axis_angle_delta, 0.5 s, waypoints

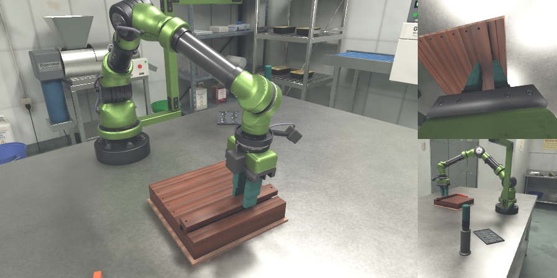R 489 57 74, -13 1 -99, 98 -13 -13, 26. Camera 847 -312 432, -72 56 -41, 62 78 -2

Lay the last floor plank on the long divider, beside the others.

position: 0.2 0.0 -0.3; rotation: 0.12 0.99 0.10 0.8; gripper: 0.0
